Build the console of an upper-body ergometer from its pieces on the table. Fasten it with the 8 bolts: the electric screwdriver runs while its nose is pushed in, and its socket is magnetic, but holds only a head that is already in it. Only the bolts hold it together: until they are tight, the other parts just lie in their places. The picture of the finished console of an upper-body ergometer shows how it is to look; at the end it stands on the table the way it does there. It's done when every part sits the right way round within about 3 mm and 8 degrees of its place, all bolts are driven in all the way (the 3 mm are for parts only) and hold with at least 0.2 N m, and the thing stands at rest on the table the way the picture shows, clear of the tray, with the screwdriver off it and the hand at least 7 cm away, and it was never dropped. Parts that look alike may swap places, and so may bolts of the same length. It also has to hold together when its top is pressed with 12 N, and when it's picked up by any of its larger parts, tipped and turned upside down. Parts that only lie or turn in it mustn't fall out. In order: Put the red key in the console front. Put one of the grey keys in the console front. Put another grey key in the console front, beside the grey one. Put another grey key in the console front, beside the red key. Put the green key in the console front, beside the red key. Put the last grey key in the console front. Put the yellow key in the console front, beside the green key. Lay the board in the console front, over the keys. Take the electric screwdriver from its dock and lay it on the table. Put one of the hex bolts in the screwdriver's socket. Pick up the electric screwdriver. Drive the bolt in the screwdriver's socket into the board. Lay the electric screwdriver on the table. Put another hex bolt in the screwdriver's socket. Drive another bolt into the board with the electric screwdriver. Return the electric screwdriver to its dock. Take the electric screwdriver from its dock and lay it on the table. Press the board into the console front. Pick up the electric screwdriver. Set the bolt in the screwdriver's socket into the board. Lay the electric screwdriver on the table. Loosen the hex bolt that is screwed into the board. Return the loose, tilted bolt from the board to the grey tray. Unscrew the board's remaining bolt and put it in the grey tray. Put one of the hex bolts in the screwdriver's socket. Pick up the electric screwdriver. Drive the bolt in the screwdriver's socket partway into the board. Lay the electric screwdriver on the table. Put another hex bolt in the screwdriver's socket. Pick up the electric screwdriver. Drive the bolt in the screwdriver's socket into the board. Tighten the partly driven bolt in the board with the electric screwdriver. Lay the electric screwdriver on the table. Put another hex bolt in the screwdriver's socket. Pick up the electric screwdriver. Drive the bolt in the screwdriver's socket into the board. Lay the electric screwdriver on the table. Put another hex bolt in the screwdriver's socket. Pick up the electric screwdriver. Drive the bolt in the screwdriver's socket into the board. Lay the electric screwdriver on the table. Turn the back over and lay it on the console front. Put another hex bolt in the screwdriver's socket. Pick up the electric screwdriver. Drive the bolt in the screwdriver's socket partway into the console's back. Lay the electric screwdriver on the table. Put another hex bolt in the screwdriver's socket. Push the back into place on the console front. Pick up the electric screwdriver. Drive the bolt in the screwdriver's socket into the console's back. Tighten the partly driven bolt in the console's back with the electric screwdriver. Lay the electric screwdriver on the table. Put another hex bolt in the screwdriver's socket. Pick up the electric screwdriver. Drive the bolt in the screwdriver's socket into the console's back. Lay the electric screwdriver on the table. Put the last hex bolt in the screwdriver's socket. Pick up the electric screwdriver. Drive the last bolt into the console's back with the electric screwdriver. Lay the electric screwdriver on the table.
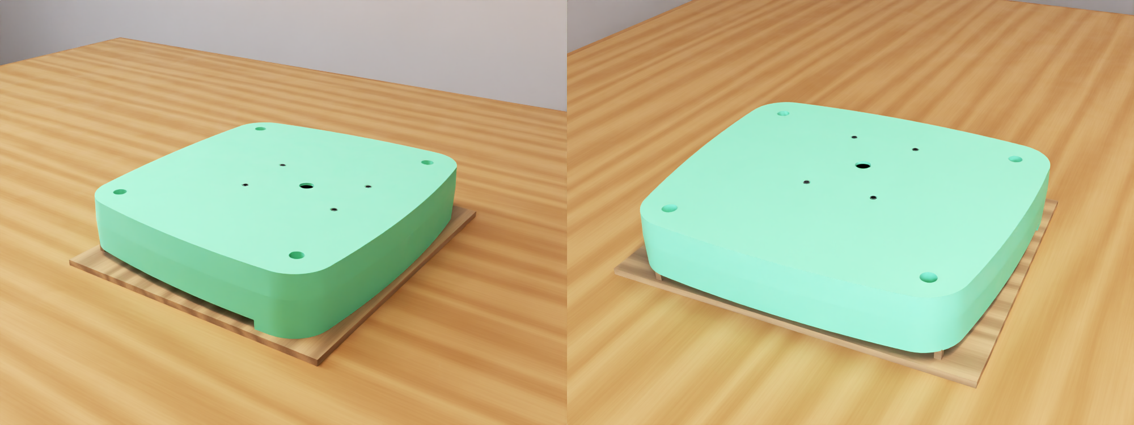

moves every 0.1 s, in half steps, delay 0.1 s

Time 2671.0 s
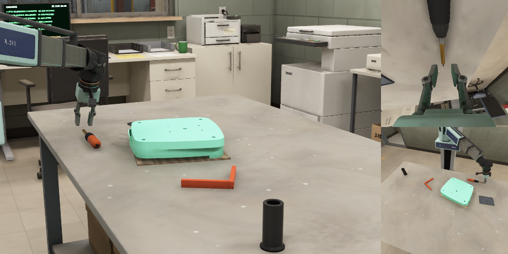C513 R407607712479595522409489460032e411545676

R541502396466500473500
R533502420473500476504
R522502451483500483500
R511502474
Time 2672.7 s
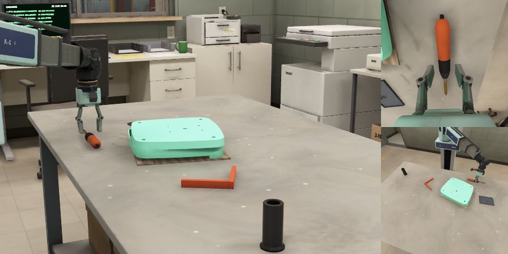C513 R416609689499600498408498461048e408545668

R500536500
R500522500
R500508500
R500502500500500500460
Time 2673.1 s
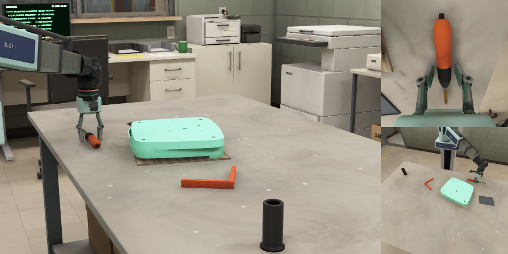C513 R417615689499600498408498461048e408550667

R500500500500500500460
R500500500500500500460
R500500500500500500464
R500500500
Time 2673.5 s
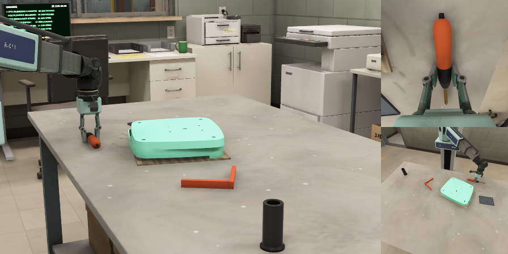C513 R416615689499600498408498460030e408550667

hold
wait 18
R500496500
R502480499
R504460500499500498500
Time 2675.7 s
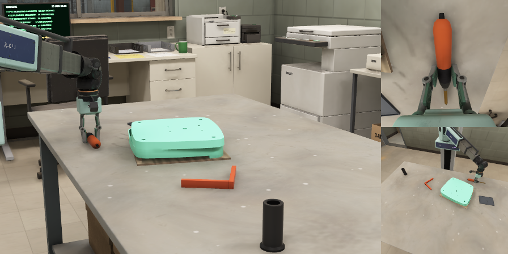C513 R416615689499600498408498460029e408550667

R515438500494498496500
R533426502485494489500
R566426509473490480500
R593434513461488472500
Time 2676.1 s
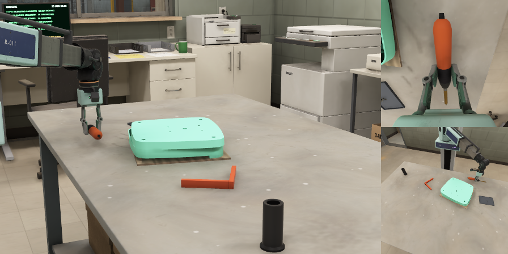C513 R418609689500600496408499460029e409543669

R614438516455486466500
R622438515451486463500
R624436514452484461500
R622436515451484461500
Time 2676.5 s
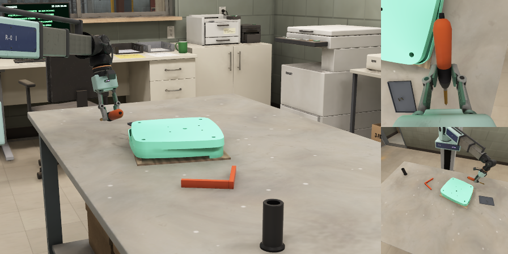C513 R437595691520594472413504451029e416537684

R620436515451484461500
R615434515451484461500
R616436517451484461500
R616436517451484461500
